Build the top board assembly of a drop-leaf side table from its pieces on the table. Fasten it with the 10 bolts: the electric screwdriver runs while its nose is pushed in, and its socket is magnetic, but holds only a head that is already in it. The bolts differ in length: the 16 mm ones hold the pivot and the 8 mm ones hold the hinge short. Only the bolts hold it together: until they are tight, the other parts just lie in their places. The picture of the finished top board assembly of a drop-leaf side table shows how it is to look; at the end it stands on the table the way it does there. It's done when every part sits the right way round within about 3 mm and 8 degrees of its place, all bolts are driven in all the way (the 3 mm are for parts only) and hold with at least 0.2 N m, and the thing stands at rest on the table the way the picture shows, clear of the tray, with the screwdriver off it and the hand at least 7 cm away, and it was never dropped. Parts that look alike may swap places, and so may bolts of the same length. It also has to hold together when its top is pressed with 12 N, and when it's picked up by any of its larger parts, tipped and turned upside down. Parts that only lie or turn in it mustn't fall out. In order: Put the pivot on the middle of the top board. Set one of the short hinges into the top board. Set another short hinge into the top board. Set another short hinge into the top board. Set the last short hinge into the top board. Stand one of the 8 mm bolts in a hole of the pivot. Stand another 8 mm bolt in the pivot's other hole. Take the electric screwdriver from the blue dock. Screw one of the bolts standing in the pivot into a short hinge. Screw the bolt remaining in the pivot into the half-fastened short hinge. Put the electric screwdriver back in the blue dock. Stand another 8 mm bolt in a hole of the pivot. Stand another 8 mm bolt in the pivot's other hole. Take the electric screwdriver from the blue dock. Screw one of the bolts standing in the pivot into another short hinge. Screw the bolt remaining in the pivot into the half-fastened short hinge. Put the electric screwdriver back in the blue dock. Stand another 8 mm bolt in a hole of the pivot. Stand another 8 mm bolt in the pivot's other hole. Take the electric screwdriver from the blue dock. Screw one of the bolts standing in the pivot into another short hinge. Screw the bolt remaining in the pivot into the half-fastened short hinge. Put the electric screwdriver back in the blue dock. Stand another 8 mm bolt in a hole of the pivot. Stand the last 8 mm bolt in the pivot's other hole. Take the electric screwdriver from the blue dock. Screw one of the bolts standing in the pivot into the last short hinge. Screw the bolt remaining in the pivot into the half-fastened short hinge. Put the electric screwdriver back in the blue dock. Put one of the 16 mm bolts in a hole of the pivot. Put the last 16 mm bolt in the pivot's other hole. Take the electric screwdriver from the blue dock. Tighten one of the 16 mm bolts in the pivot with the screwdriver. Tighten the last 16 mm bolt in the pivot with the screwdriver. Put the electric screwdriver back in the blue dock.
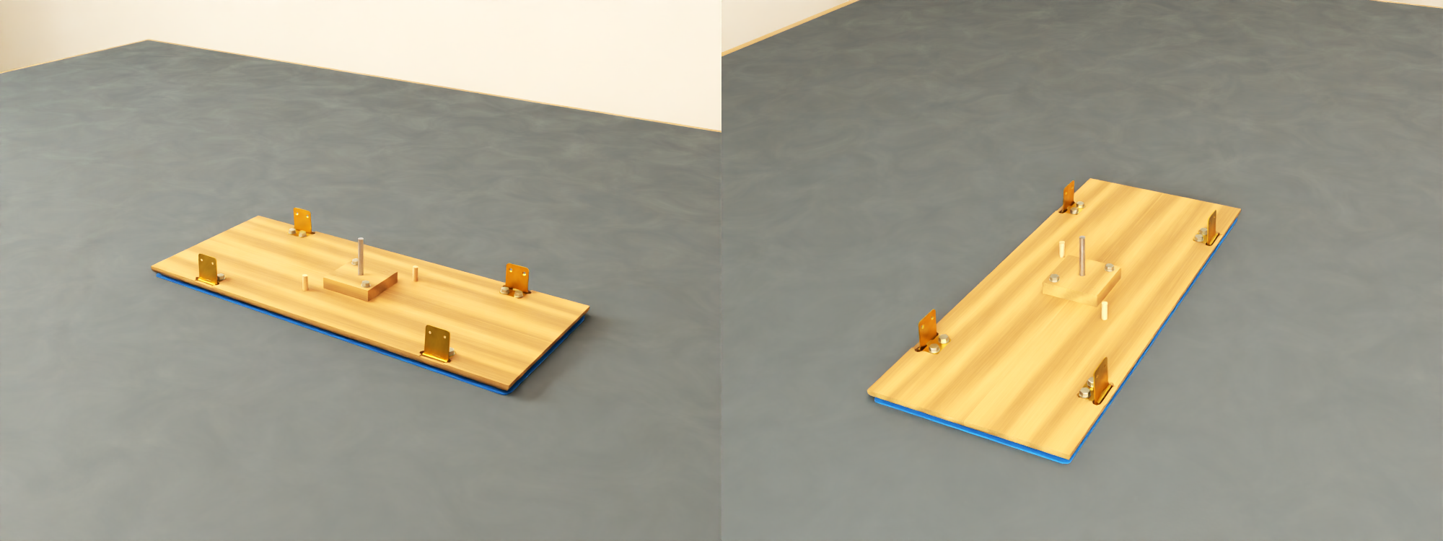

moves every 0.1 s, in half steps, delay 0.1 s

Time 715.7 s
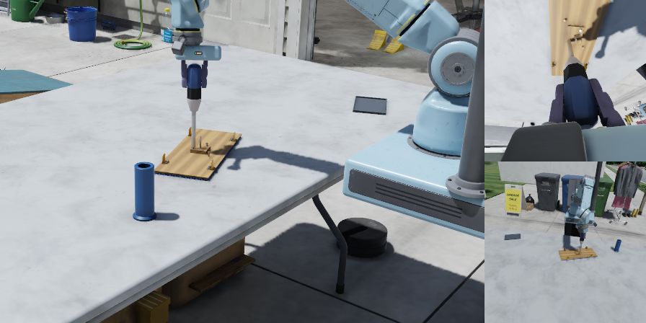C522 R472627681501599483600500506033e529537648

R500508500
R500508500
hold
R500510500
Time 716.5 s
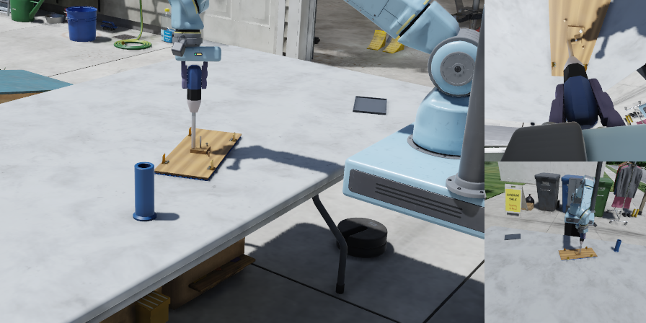C522 R472627681501599483600500506033e529537648

R501510499
hold
hold
R500508500
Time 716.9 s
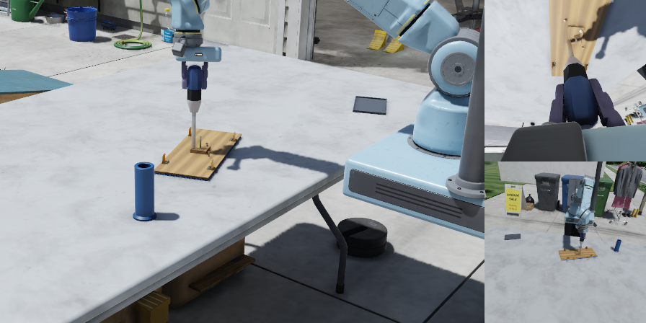C522 R472628681501599483600500506033e529537648

hold
R500510500
hold
hold
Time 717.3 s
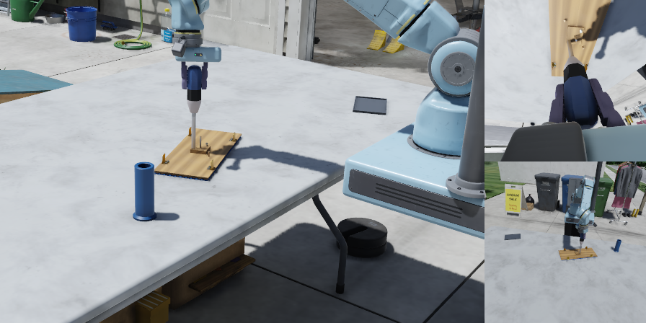C522 R472628681501599483600500506033e529537648

hold
hold
hold
hold
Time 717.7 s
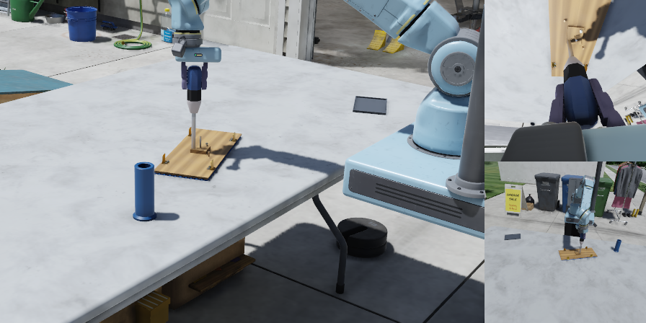C522 R472628681501599483600500506033e528537648

R500510500
hold
hold
hold
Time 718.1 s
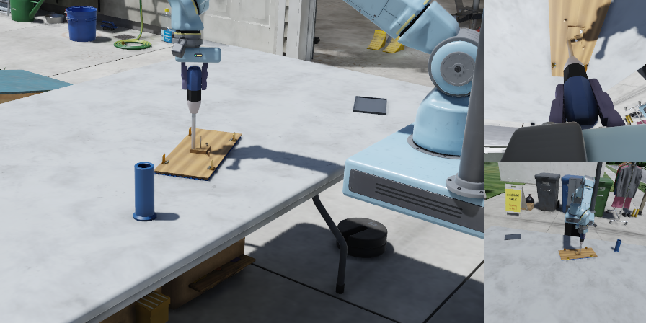C522 R472628681501599483600500506033e528538648

hold
hold
R501510499
hold
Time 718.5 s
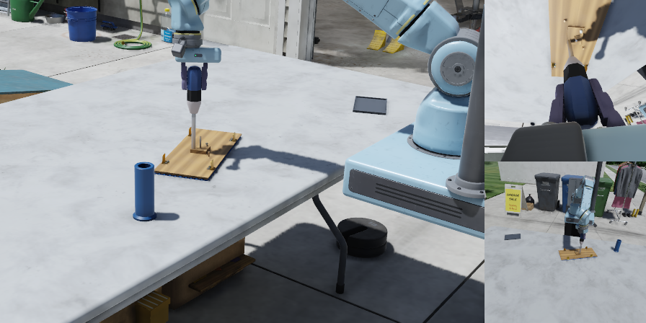C522 R472628681501599483600500507033e528538648

hold
R500510500
hold
hold
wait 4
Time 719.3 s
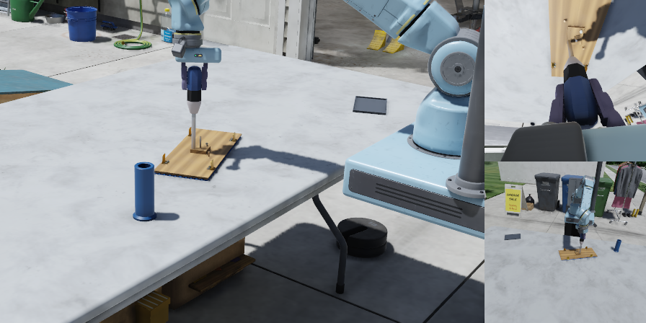C522 R472628681501599483600500506033e528538648

Re509500519
hold
hold
hold
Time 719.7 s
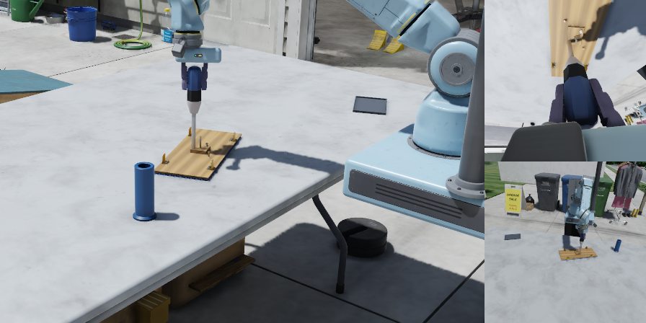C522 R472628681501599483600500506033e530537650

R501492499
R503468500
R511450506
R519436518
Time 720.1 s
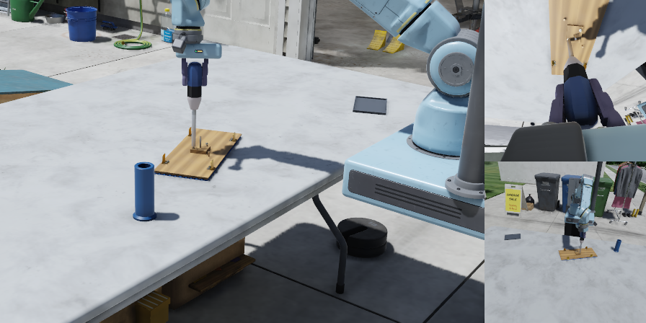C522 R472624681501598483600500506033e531535650

R529448525
R536468526
R533490521
R522504515
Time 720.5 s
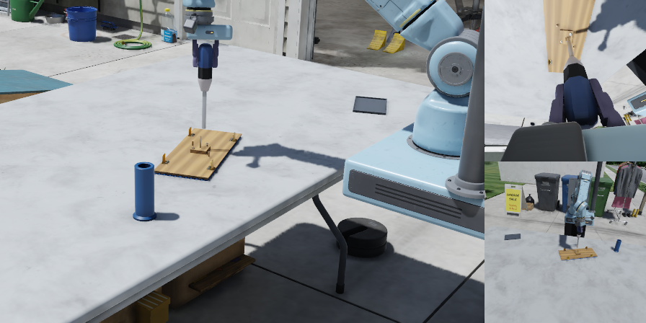C522 R480615687501598483600500506033e537528651

R510510505
hold
hold
hold
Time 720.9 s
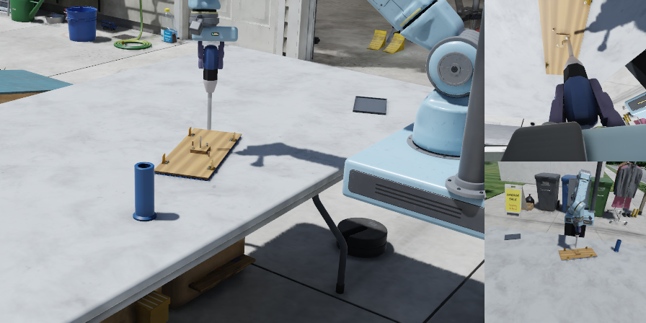C522 R481617687501598483600500506033e537528652

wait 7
R500502500
R499508499
R499512499
R499512496
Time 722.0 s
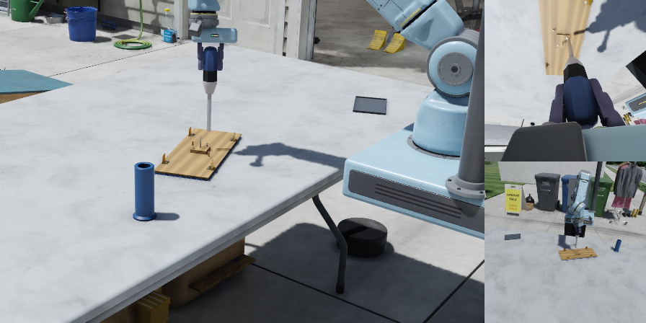C522 R481618687501598483600500506033e537528652

R500510497
R499510499
R499512499
R497512497
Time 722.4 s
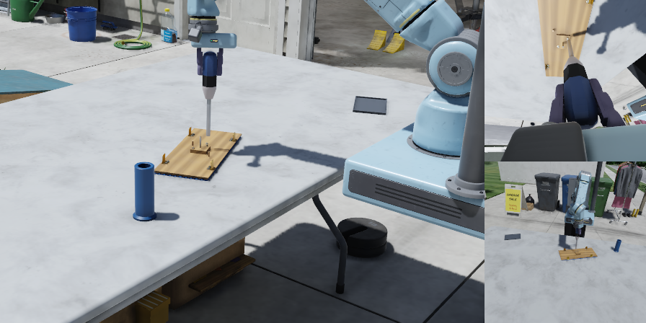C522 R480621686501598483600500506033e536530652

R499510496
R500510497
R499512499
R499512499
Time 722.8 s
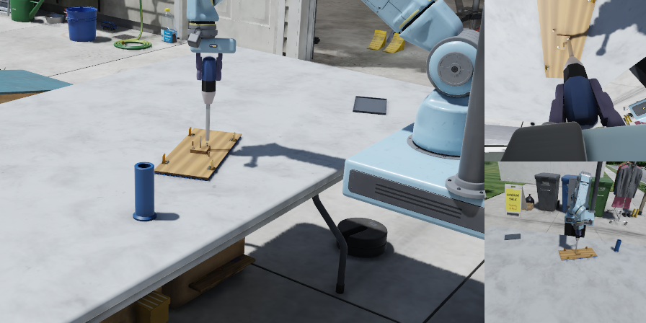C522 R480624686501598483600500506033e535531652

R499512499
R500510497
R500496500
hold
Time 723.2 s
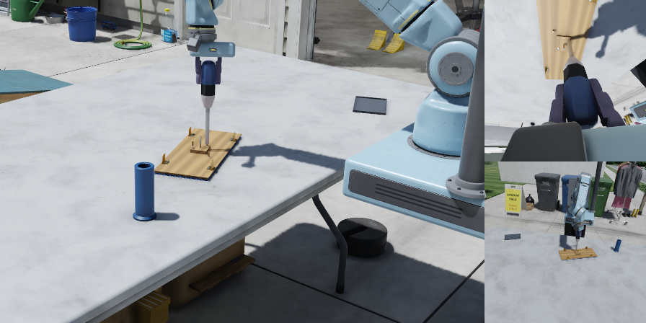C522 R480625686501599483600500506033e534532652

hold
hold
hold
hold
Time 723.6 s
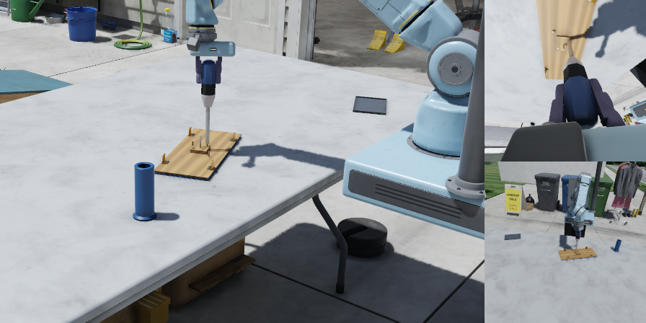C522 R480625686501599483600500506033e534532652

hold
hold
R499502499
R499504499
R499504499
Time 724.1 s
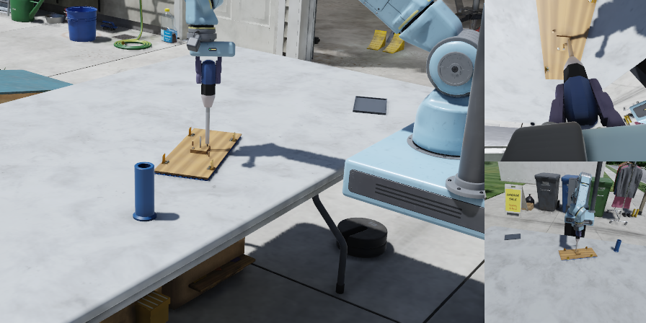C522 R480626686502599483600499506033e534532652

hold
R499502499
hold
R501502499
hold
R501502501
hold
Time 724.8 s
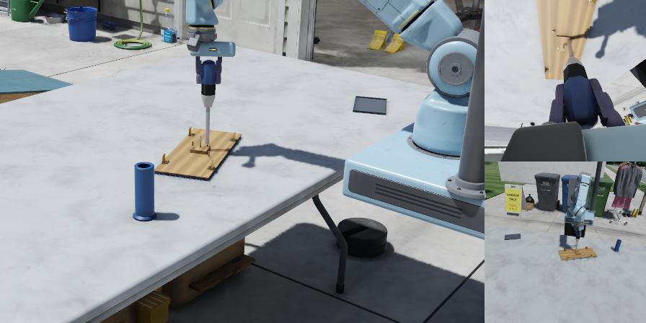C522 R480626686501599483600500506033e534532652

R500500500
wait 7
R500504500
R500506500
R500508500
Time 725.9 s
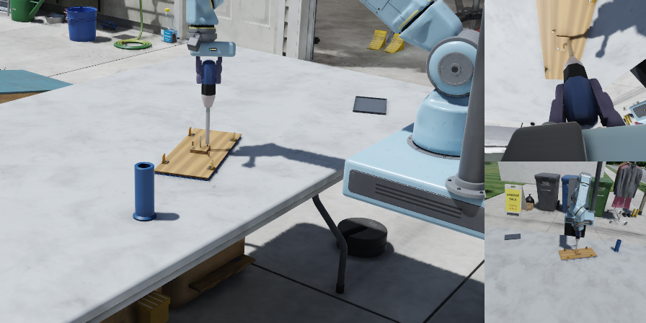C522 R480626686501599483600500506033e534532652

hold
R500506500
R500508500
hold
